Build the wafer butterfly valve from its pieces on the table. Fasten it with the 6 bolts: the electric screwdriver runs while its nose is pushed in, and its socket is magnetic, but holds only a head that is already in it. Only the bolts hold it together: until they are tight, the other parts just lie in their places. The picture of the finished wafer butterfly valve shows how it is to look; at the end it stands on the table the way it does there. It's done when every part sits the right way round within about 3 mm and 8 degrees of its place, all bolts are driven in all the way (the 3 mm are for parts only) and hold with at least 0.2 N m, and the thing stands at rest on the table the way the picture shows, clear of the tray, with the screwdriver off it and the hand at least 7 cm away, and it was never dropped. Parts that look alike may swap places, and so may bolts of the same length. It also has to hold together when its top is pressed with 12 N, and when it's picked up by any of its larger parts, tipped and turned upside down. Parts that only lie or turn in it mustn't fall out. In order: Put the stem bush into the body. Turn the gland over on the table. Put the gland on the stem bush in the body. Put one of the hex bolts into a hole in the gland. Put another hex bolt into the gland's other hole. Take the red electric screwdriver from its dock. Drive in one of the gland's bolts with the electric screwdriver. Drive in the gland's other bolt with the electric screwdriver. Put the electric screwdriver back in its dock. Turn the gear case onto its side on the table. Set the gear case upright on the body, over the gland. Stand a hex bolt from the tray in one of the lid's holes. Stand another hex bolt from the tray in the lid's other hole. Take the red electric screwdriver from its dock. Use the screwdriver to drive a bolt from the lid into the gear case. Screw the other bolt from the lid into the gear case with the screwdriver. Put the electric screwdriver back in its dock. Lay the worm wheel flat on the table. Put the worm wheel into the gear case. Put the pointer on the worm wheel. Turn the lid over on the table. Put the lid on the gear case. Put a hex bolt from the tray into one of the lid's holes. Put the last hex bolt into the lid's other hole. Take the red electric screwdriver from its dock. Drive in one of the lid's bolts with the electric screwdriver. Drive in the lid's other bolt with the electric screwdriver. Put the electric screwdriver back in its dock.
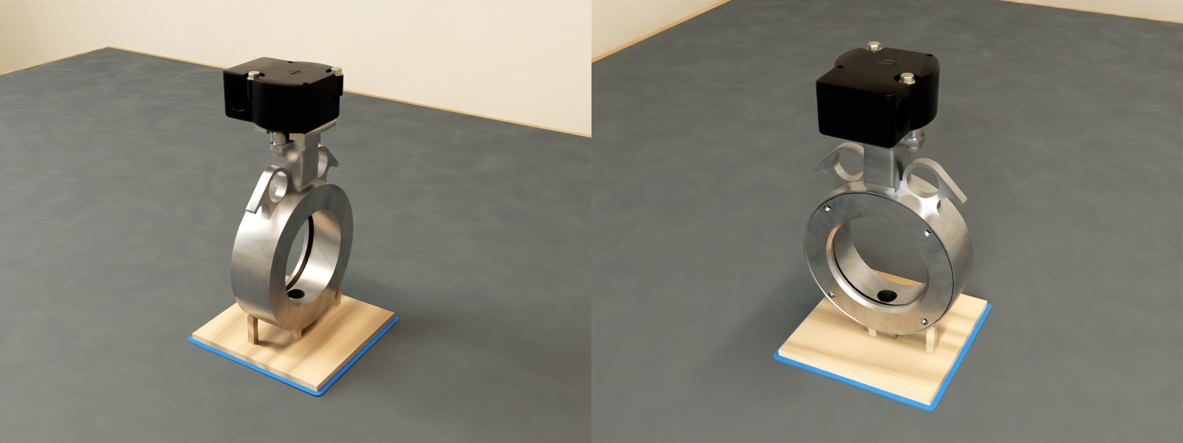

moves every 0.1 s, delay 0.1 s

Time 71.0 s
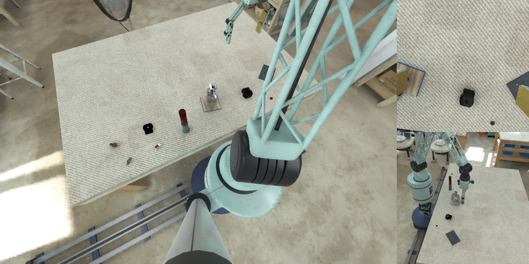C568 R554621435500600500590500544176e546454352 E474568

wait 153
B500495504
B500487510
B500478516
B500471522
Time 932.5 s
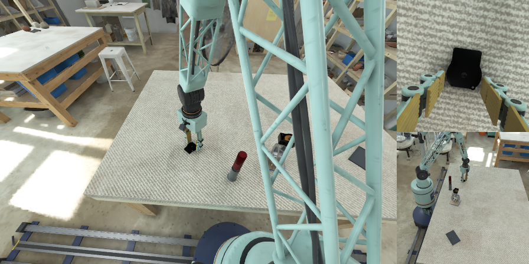C550 R490664368501600500427500568074e509472325 E512550

hold
hold
R500497500
R499491500
R499487500
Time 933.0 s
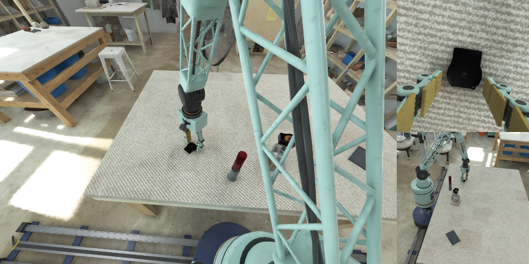C550 R491664368500600500427500568075e509471325 E512550

R499488500
R500493500
hold
hold
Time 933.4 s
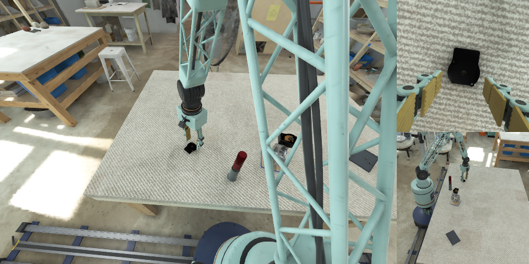C550 R490659368500600500427500568075e511468321 E512550

hold
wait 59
R500496499500500500506
R498487497
R496481496500500500512
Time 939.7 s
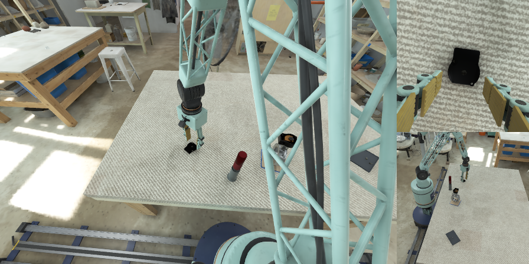C550 R490658368500600500427500568075e511468321 E512550

R494483495
R494490495499500501500
R496498496
R499504498
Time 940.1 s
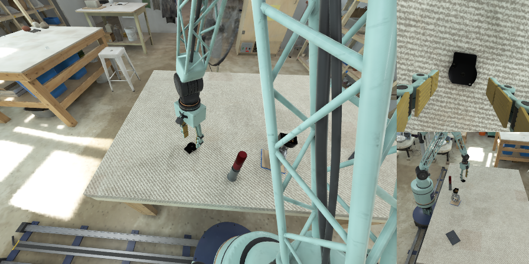C550 R488651366500600500427500568087e512464315 E512550

hold
hold
R500500500
hold
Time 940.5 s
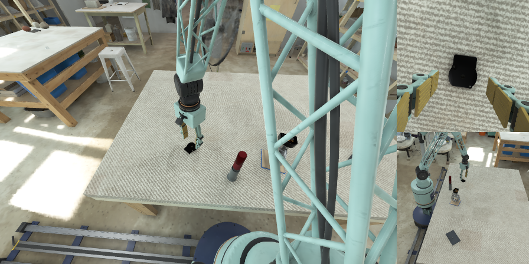C550 R488652365500600499427500568087e512464315 E512550

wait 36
R500500500501500500494
R500506500
R501513500500500500489
R500517501
